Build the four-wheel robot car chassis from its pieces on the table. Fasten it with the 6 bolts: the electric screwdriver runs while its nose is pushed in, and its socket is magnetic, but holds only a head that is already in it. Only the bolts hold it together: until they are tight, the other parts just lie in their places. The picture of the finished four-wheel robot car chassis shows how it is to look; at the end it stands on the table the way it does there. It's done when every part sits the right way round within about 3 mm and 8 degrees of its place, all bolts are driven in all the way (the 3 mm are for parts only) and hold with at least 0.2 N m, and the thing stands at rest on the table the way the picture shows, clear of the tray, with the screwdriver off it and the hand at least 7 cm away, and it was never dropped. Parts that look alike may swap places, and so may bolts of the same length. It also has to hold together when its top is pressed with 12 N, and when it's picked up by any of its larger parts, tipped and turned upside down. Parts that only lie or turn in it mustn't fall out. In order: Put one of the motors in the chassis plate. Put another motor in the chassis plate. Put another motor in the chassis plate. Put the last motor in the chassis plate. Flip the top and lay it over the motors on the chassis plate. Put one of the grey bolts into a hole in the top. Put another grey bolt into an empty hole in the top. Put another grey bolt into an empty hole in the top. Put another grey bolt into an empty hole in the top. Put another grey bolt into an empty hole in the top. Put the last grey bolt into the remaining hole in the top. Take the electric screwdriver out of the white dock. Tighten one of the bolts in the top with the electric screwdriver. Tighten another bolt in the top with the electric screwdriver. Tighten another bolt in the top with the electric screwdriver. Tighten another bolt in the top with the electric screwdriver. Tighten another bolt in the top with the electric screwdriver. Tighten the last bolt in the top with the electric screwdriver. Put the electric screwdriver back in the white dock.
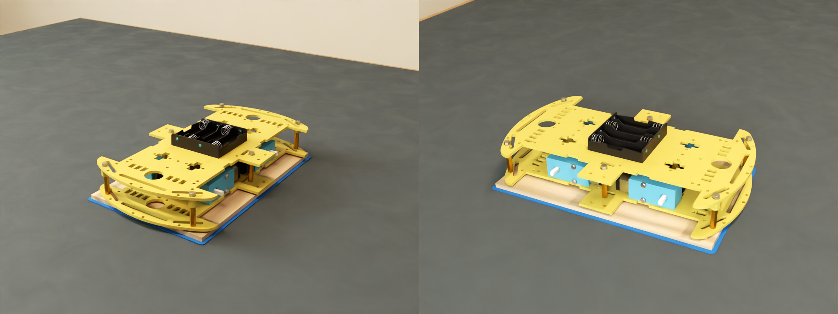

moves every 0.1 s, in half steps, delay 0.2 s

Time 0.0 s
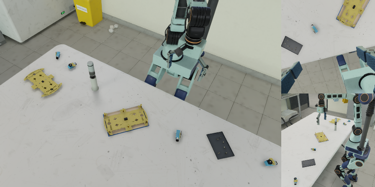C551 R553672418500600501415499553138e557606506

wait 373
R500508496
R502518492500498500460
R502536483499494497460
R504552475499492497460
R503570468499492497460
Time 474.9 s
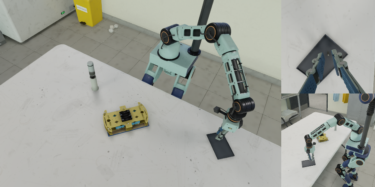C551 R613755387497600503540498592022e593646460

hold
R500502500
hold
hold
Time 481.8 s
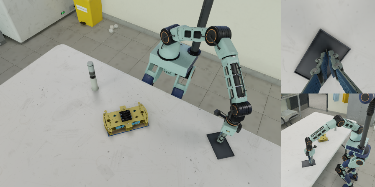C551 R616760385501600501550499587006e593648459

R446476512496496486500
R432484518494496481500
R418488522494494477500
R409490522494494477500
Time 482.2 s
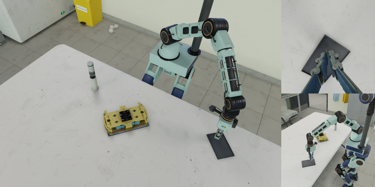C551 R607755388509600498548498588006e583637462

R407492521492494476500
R411494523492494476500
R408494524492494476500
R409492522492494476500
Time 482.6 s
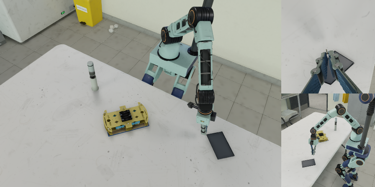C551 R587753393527596492543495590006e561628465

R407492521492494476500
R407494521490494477500
R406494523490494477500
R409492522492494476500
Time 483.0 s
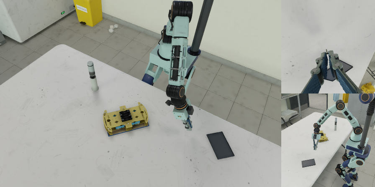C551 R567751397545589487539494592006e540626468

R409494522492494476500
R406494523490496477500
R408492524488496476500
R405494527490496477500
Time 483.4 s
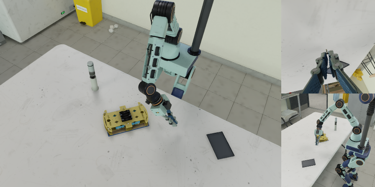C551 R547749402560578483534494594006e522629470

R411494523490496477500
R415496523489496478500
R429502519491496482500
R444506516494496486500
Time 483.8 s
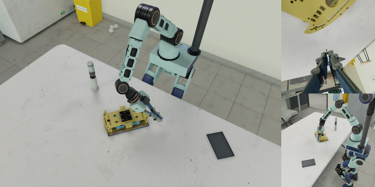C551 R526748408574564478530497595006e505638473

R463512510496498491500
R479514505498500495500
R493512501499500497500
R498508499
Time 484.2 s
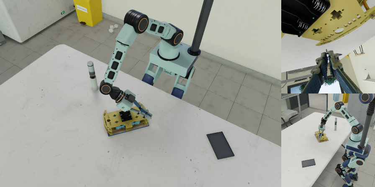C551 R516749411580556477528499596006e498644474

hold
hold
hold
hold
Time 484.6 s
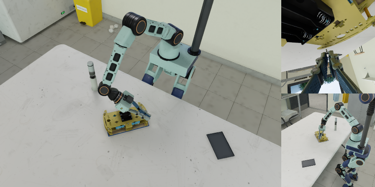C551 R515751411580555477528499596006e496646473

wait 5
R500502500
R499506502
R498508504
R496508503
R497506501
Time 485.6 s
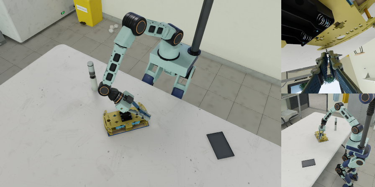C551 R515752411580555477528499596006e496647473

R500506500
hold
hold
R503508499
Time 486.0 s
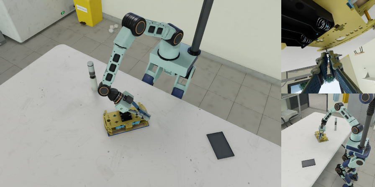C551 R515752411580555477528499596006e496647473

R503508499500500500500
R503508499500500496500
R502504501497500489500
R502504501495500484500
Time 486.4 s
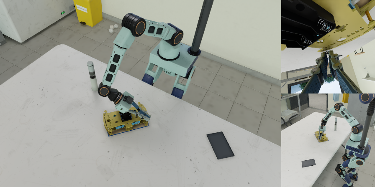C551 R515753411581554477528499596006e495648473

R499504502494500481500
R497504501494500481500
R497504501496500482500
R499504502496500486500
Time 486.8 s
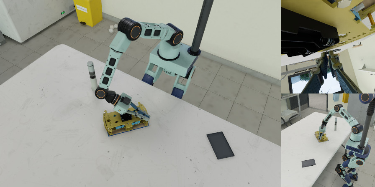C551 R514753411587541474528499596006e489656473

hold
R502500501499500497500
hold
hold
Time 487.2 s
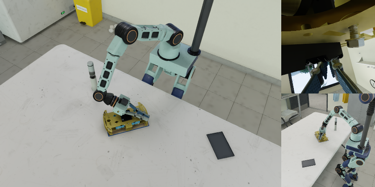C551 R514754412590535473529499596006e486660474

hold
hold
hold
R500500500500498500505
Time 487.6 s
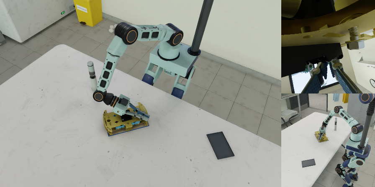C551 R514754412590535473529499596006e486660474

hold
R500500500500500500504
hold
hold
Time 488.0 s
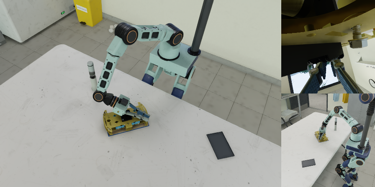C551 R514754412590535474528499596010e486661473

hold
hold
hold
R500500500500500500505
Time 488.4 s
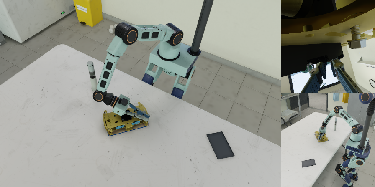C551 R514754412590535474528499596010e486660473

hold
hold
R500500500500500500497
hold
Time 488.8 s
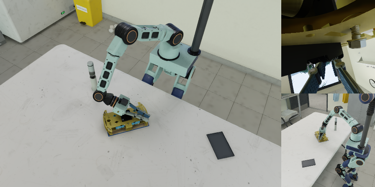C551 R514754412590535474528499596016e486660473

hold
hold
hold
hold
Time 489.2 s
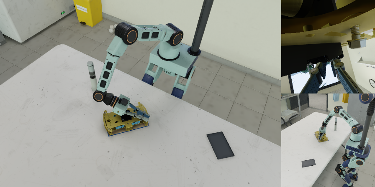C551 R514754412590535474528499596012e486660473

hold
hold
hold
hold
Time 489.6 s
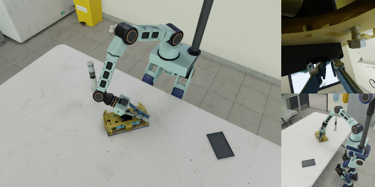C551 R514754412590535474528499596012e486660473

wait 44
R500496500
R500492500
R497484501
R494476503
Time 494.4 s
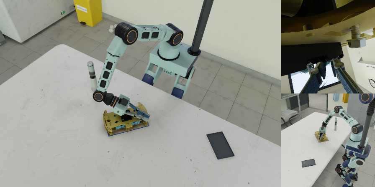C551 R514753412590535474528499596012e486660474

R484466509501500503500
R475460518503500508540
R463456528501498514540
R451454537501498519540
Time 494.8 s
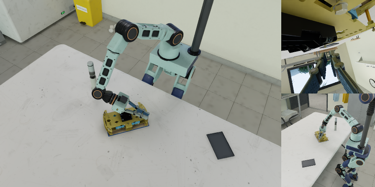C551 R511747413589537474528499596012e488654476

R440456545503496524532
R435458550503496529500
R431458554504496531500
R431458554505494530500
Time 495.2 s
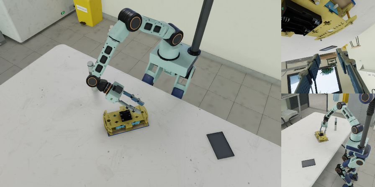C551 R500737422582551476526502596059e493641483

R431456554505494530500
R431458554504494531500
R434458553505494530500
R431458554505494530500
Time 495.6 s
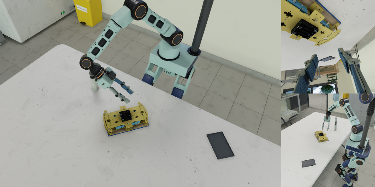C551 R484728434569570480523506597058e500630490

R431458554505494530500
R433458555506494531500
R432458557506494531500
R430456556506494531500
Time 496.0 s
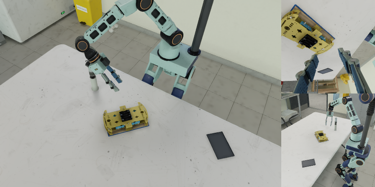C551 R471719444554583484518507598058e504625495

R430456556507494529500
R430456556507494529500
R430460556508492531500
R430466556508492531500
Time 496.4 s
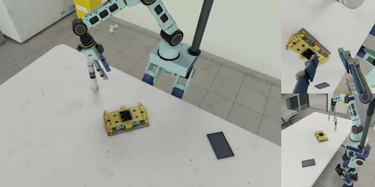C551 R454708458532594491512505599058e510619500

R432478552507494529500
R439490547507494526500
R454502537507496522500
R465510527505498516500
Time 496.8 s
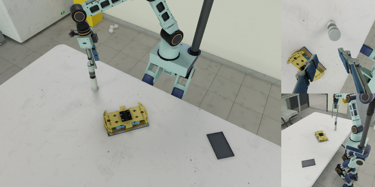C551 R441702469513599497506503600058e513617503

R481512515503498508500
R493510505
R500506500501500503500
hold
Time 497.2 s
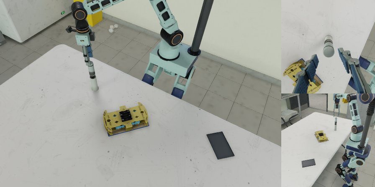C551 R433704475502600500504500600058e514616504

hold
hold
hold
R500500500
hold
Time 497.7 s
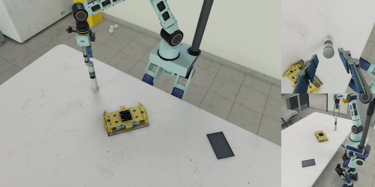C551 R433704475500600500504500600058e515616504

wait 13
R500506500
R500512500500500500494
R500524500
R499538502
R499552502
R499560502
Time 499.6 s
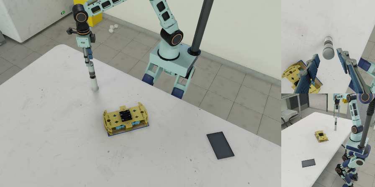C551 R433708475500600500504500600052e513617503

R500564500
R500560500500500500500
R502550501
R501536498
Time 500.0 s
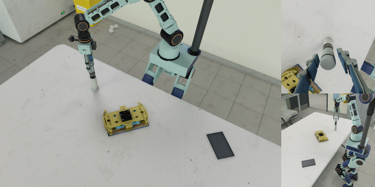C551 R433722476501600501504499600052e510619501

R501522498
R501512498
R500504500
hold
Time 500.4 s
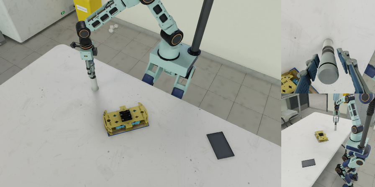C551 R433729475501600501504499600052e508620500

R500500500500500500468
hold
hold
hold
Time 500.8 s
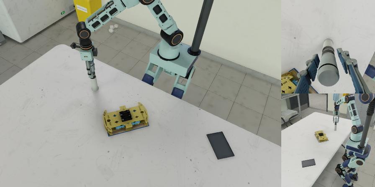C551 R433729475501600501504499600043e508620500

hold
hold
hold
hold
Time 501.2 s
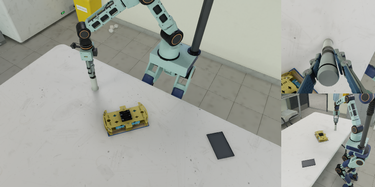C551 R433729475501600501504499600034e508620500

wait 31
R500498500
R500494500
R500484500
R500468500
R500450500
R500434500
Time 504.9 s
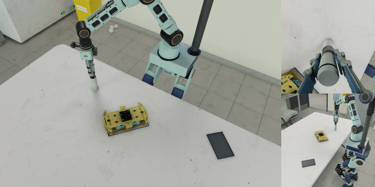C551 R433726475501600501504499600034e509620501

R500424500
R499418502
R500420500
R504428497
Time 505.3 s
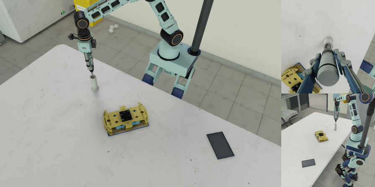C551 R433710475501600500504500600034e513617503

R512444490
R525466479
R539486464
R552504448
